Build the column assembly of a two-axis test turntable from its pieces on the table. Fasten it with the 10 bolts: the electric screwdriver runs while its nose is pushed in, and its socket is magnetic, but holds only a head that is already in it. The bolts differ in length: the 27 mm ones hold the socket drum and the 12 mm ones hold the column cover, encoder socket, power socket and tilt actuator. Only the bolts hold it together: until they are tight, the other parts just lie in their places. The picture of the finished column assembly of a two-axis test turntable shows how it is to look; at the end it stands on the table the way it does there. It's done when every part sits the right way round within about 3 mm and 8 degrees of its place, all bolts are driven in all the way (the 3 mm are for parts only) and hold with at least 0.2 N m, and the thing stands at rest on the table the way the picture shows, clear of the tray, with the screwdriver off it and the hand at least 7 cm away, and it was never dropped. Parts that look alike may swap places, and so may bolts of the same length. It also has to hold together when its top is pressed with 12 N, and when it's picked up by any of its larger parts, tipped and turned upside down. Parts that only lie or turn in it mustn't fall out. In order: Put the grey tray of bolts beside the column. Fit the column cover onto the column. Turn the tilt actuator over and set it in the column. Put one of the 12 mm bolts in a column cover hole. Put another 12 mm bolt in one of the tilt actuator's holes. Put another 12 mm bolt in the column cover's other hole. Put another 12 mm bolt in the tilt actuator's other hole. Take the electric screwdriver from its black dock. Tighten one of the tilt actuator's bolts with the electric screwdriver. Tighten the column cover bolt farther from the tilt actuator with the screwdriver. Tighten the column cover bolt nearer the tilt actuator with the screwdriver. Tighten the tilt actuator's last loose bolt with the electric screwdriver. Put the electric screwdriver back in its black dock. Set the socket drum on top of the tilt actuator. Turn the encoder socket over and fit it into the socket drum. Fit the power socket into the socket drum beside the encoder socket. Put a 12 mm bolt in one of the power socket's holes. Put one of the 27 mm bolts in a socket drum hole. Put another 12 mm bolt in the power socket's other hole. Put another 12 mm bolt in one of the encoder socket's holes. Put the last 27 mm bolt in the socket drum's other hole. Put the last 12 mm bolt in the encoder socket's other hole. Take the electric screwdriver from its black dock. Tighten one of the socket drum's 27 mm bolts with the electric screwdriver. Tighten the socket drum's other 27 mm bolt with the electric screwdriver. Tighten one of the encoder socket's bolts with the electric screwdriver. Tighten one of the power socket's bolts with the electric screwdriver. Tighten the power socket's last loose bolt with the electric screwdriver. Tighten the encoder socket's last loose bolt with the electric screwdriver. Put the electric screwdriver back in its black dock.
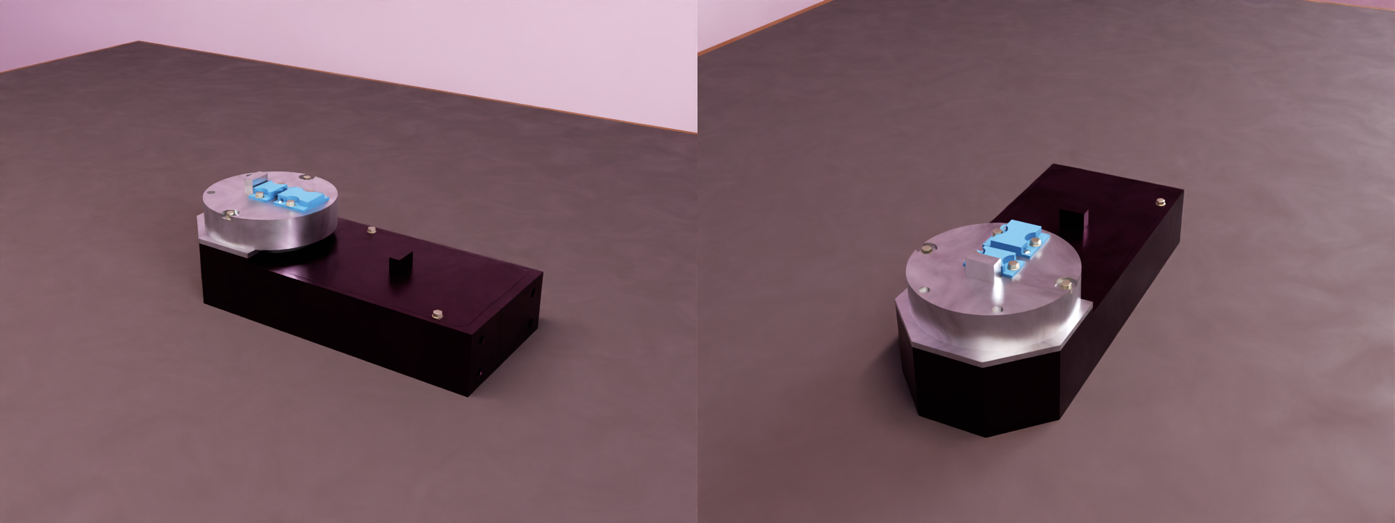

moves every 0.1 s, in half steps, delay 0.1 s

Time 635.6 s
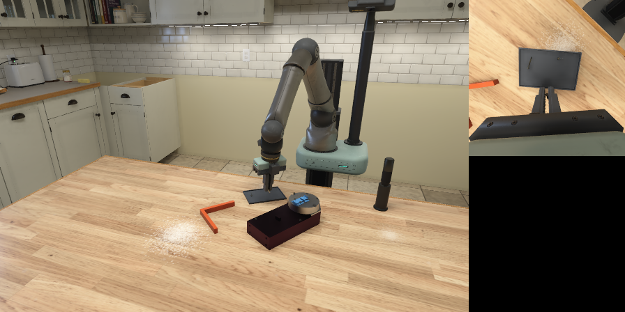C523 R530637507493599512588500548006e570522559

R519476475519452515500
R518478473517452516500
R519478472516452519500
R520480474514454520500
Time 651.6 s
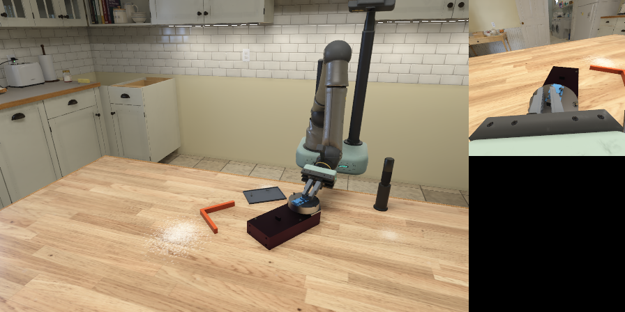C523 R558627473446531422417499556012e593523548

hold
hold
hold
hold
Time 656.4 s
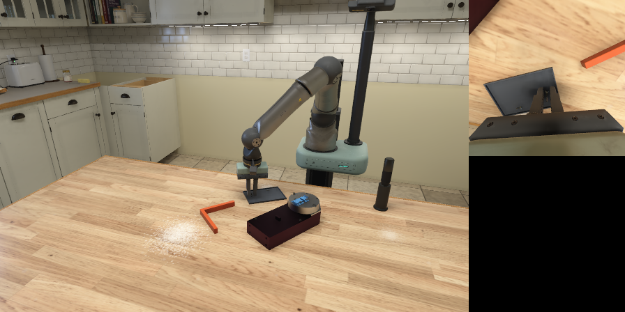C523 R515647513499600506400500491012e583536537

hold
hold
hold
hold
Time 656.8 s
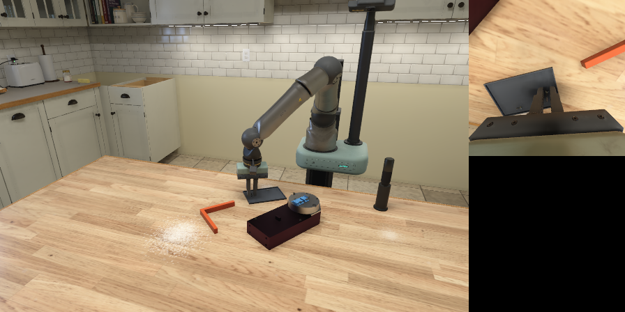C523 R515647513499600506400500491012e583536537

hold
hold
hold
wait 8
R500502500500502500500
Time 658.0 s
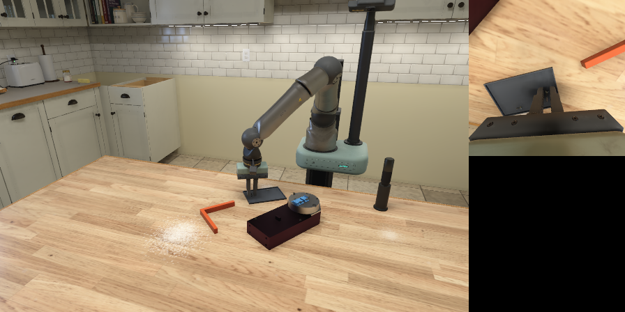C523 R515647513499600506400500492012e583536537

R500504500
R500506500501502502500
R500508500
R500508500500502500500
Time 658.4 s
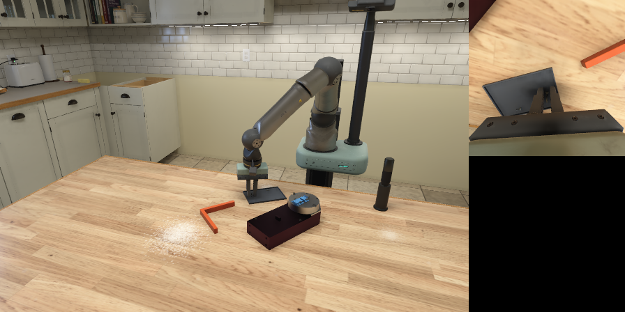C523 R515649513499600507400499493012e583537537

R500508500
hold
R500502500
R500500500500500500488
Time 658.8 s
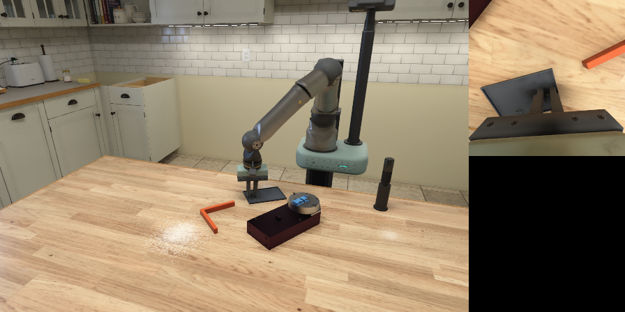C523 R515649513499600506400499494012e583537536

hold
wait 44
R500498500
R500494500
R504482495496502500500
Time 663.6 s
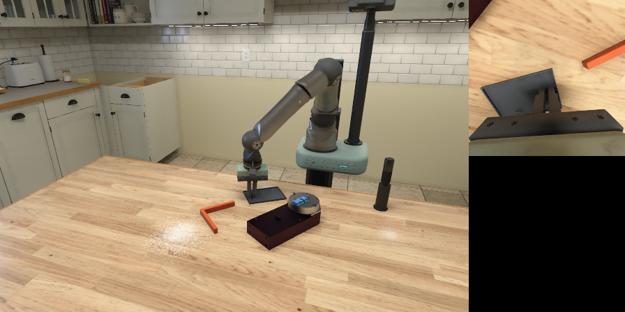C523 R515649513499600507400499494006e583537536

R511472490489506501500
R522460477483512502500
R534450465477518503500
R546444454473522505500
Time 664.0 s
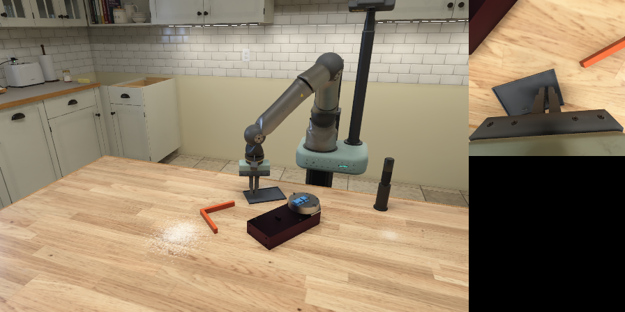C523 R519642509498600496400498501006e588529543

R555442445471526506500
R560448438474530506500
R563454434475532508500
R563460434474530511500e573480524
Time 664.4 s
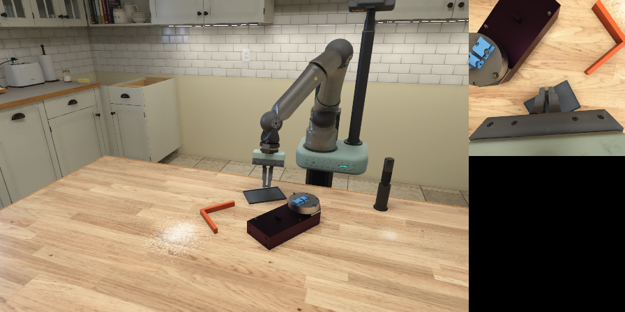C523 R531629496490597477403496523006e600520551

R560464438471530515500
R554472443470526515500
R546476454468520516500
R536482464469514518500
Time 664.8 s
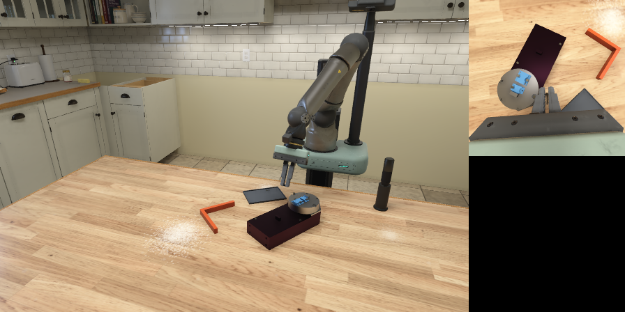C523 R545621482471586458411493546006e613516557

R528488472472512516500
R520492478476510514500
R514492484480506514500e426480531
R514490484479506515500
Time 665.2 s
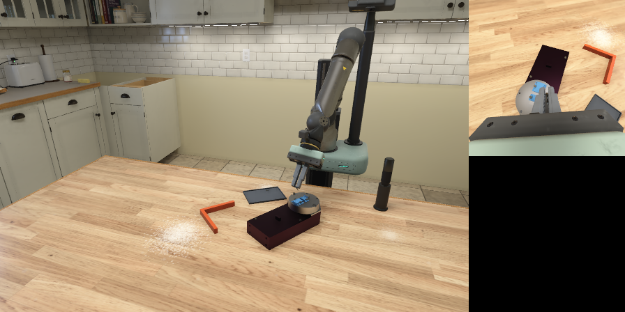C523 R550619478458573446416492554006e603511564

R523492479477506516500
R524494477474506520500
R528496475471506522500
R530500471470508524500
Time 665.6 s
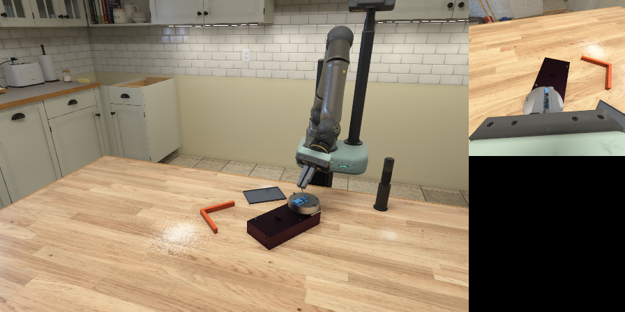C523 R555618473445554436421491560006e600513561

R531504473472508523500
R530508476475508522500
R523512479480506519500
R515516486488504513500
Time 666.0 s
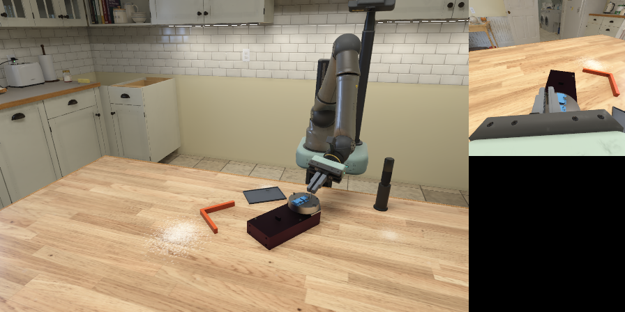C523 R561620468435532431426490566006e605521549

R507514492494502505500
R503510496
R500508500
R500504500
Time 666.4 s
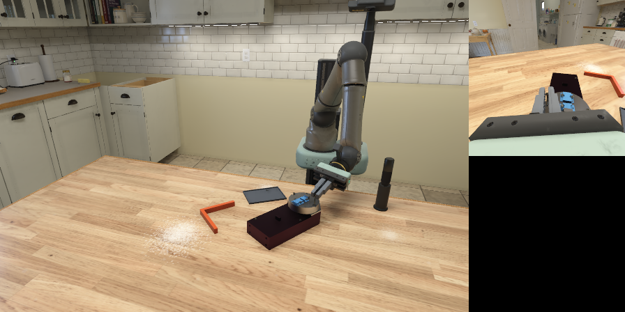C523 R562622467433528431427490567006e606524545

R500502500
hold
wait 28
R500502500
R500504500500502500500
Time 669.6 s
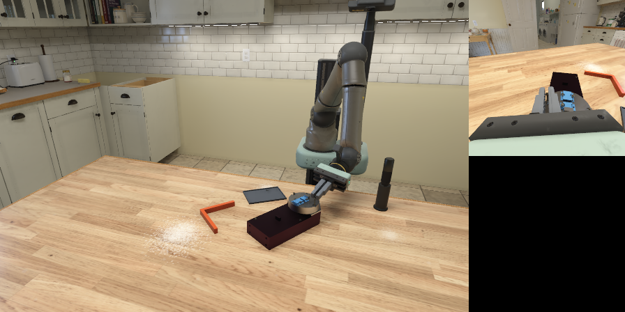C523 R562623467433528431427490567006e606525545

R500504500
R500504500
R499504498
hold
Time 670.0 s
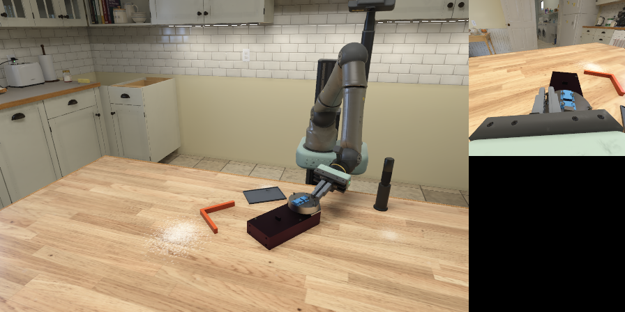C523 R562624466433528432427490568006e607525544

R499502498
R497502499
hold
hold
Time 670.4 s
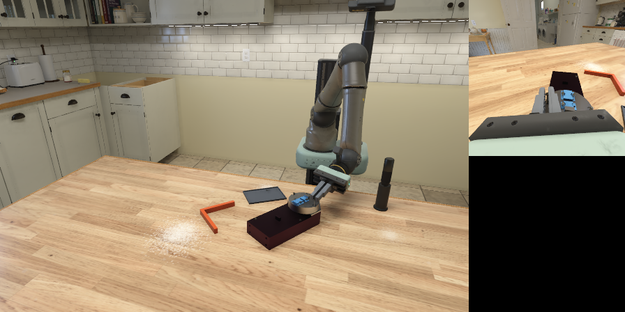C523 R562624466433528432427490568006e606526544

R498500501498500501500
R499500503
R501500502496500502500
R501502502496500505500
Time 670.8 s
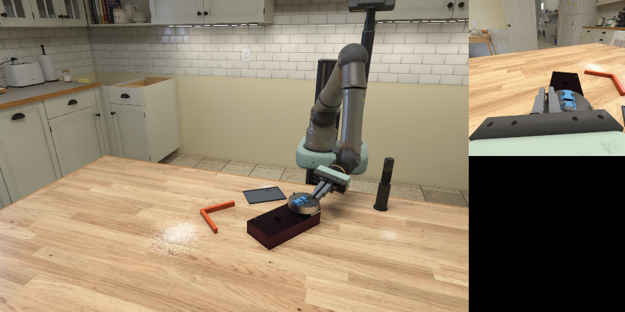C523 R562624466433526431427491568006e607526543

R503502501496500505500
R503500501494500505500
R504502503493500508500
R501506502495500507500
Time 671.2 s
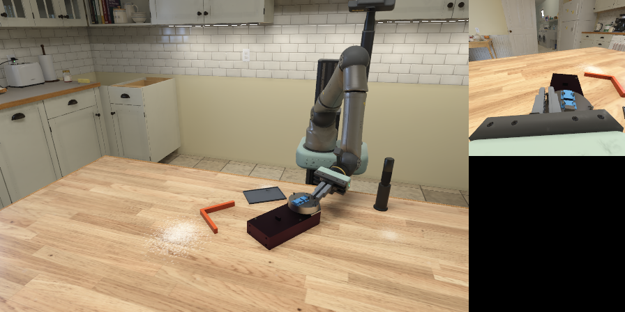C523 R563624467432520430427491568006e608529541

R501506502496500505500
R501508502
R500510500496502502500
R500508500
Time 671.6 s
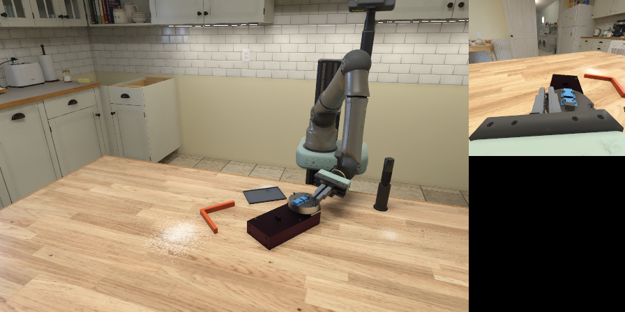C523 R563626467431516430428491569006e609532538

R501508502499500503500
R501510502
R500508500498500501500
hold
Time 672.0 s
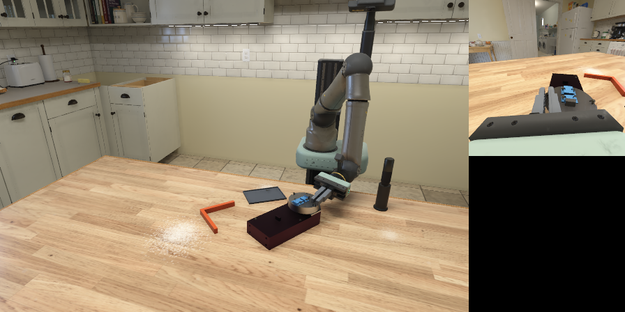C523 R563628467430515430428491569006e609534536

hold
hold
hold
hold
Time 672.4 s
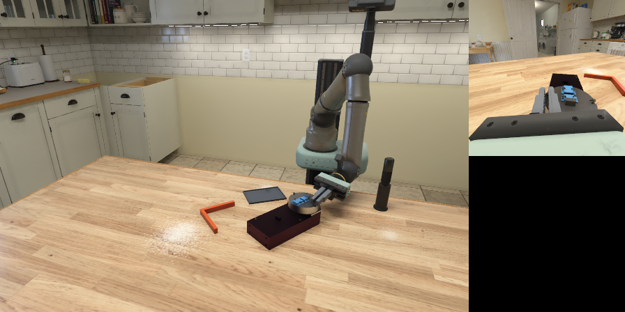C523 R563628467430515430428491569006e609534536

hold
hold
hold
hold
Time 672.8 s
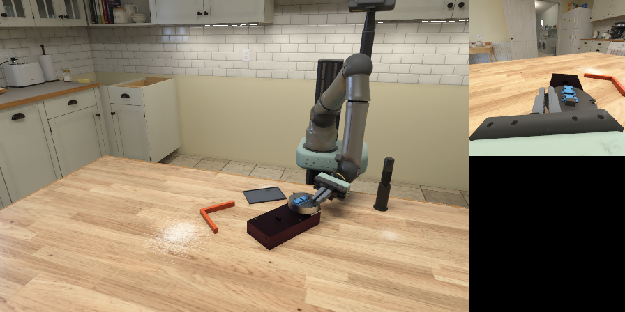C523 R563628467430515430428491569006e609534536

hold
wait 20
R500500500500500500514
R500500500500500500506
hold
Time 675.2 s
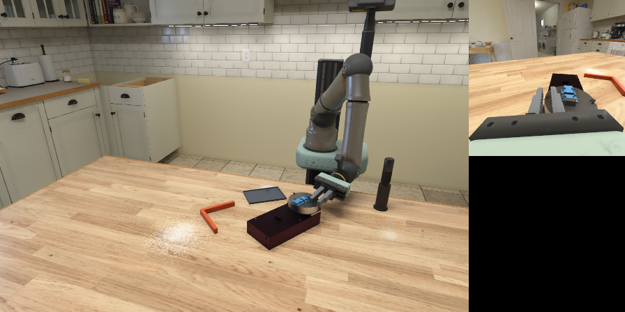C523 R563628467430515430428491569012e609534536

hold
hold
hold
hold
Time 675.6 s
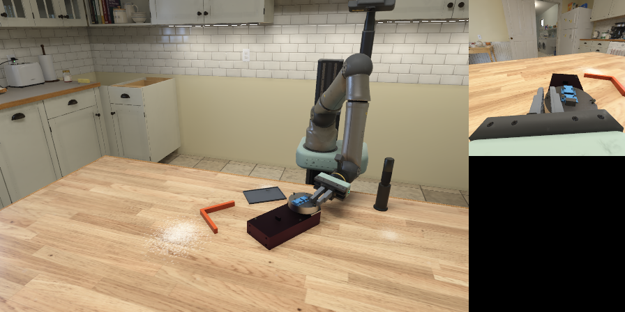C523 R563628467430515430428491569012e609534536

hold
hold
hold
hold
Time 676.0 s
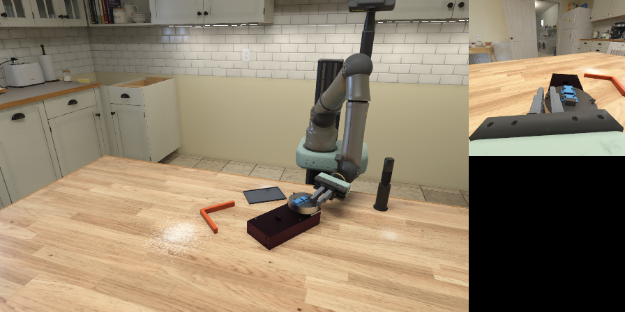C523 R563628467430515430428491569012e609534536

hold
hold
hold
hold
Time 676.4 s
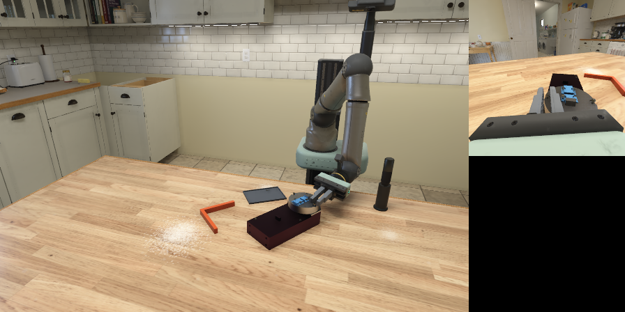C523 R563628467430515430428491569012e609534536

hold
hold
hold
hold
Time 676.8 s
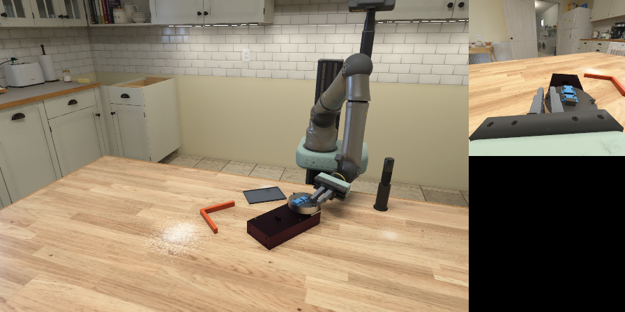C523 R563628467430515430428491569012e609534536

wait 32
R501498502
R502494504
R503488510502504499500
R502482517504510495510
R498476528506518490500
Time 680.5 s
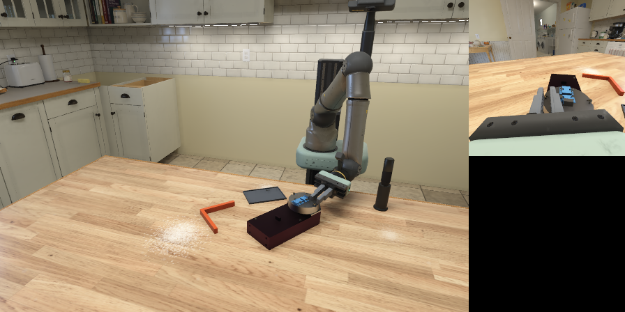C523 R563625469428517432431491571014e610531539

R491476536511528486500
R486478543512536480500
R482484548512542476500
R476490550513544473500
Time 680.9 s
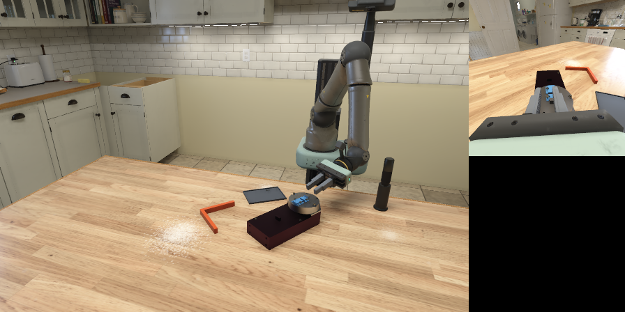C523 R560620480416536459454493588022e609522548

R476496550512544471500
R474500549510544470500
R473502548507546470500
R473504548504548469500
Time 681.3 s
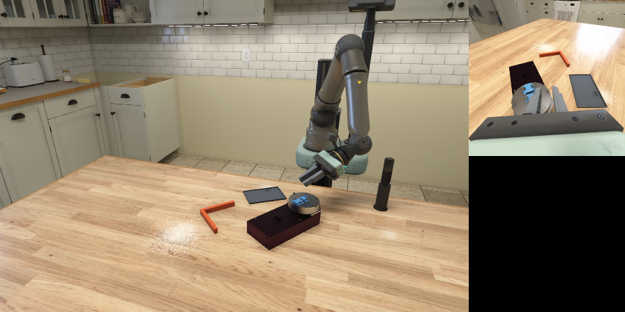C523 R554620491418557491485494599022e604518554

R473508548502546470500
R472510546500546469500
R471512544496546471500
R473514543494546470500
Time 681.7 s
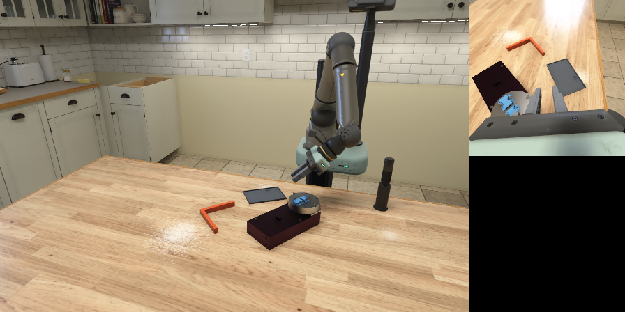C523 R548623501435575516519496598022e596517556

R474516542491546469500
R474518542489546470500
R476518541486544473500
R476520541485544474500
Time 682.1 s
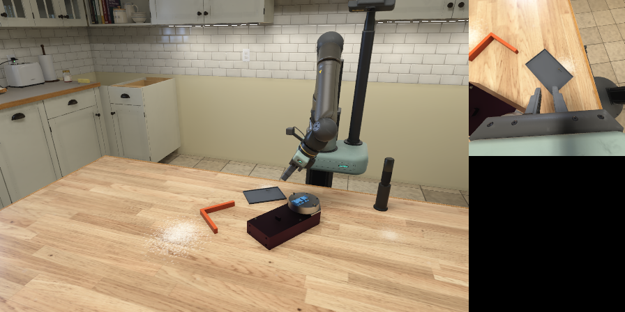C523 R542627510461588526551497586022e587516559

R473522540483546475500
R473526540479546477500
R475530540476544479500
R476536537474544480500
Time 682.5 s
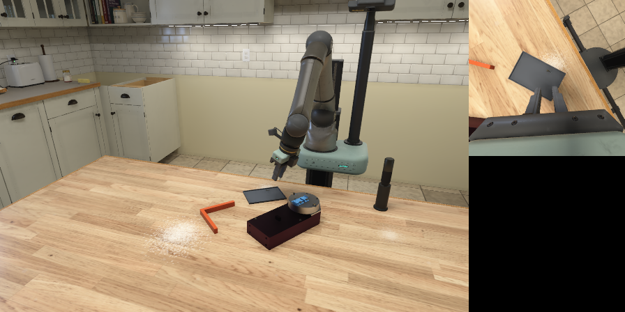C523 R536633519486597519577498563022e578515565

R478542536475544481500
R480546531476540488500
R483546524479534490500
R490540516485524492500
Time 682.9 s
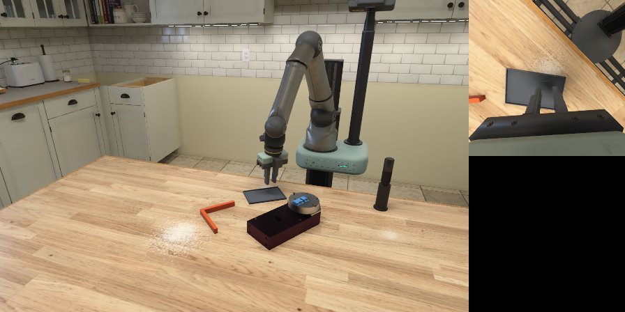C523 R532643525499600505592499539022e570516569

R494532510489514497500
R496522506495506498500
R499510503
R500504500
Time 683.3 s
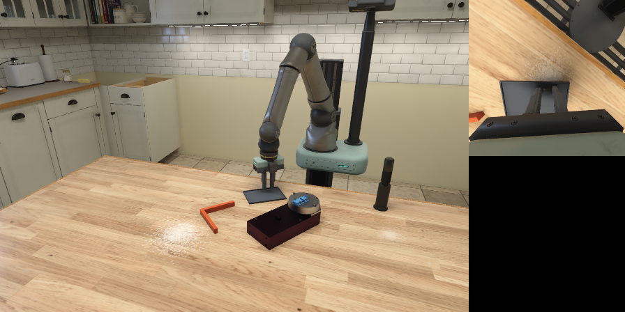C523 R531647526501600501594499535022e566517569

hold
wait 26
R500502500
R500504500
R499506498
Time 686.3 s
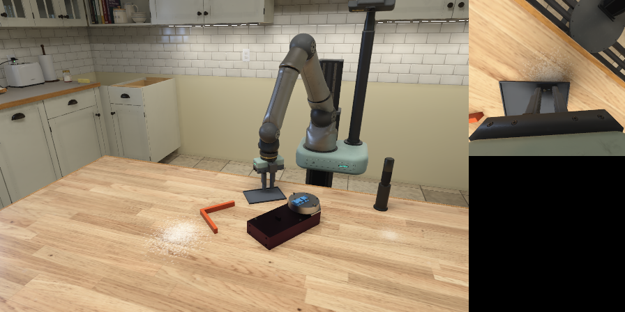C523 R531648526501600501594499535022e566518569

R499508498
R500508500498498501500
R500506500
R500504500500500500500
